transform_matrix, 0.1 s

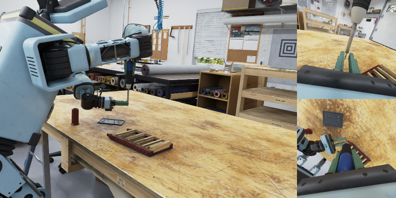R 533 -48 322, 0 0 -100, 87 -49 0, 32. L 525 -43 151, 87 -50 -4, -50 -87 2, 14. Base. Camera -310 -1119 447, 67 72 -19, 74 -67 6
right matrix: 0.491 0.871 -0.001 0.533 0.871 -0.491 0.003 -0.048 0.002 -0.003 -1.000 0.322; gripper: 0.032
left matrix: 0.043 -0.498 0.866 0.525 -0.004 -0.867 -0.498 -0.043 0.999 0.018 -0.040 0.151; gripper: 0.014
base: 0.000 0.000 0.000

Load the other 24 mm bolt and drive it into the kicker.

right matrix: 0.491 0.871 -0.001 0.533 0.871 -0.491 0.003 -0.048 0.003 -0.002 -1.000 0.324; gripper: 0.000
left matrix: 0.042 -0.497 0.867 0.525 -0.003 -0.867 -0.497 -0.042 0.999 0.018 -0.038 0.151
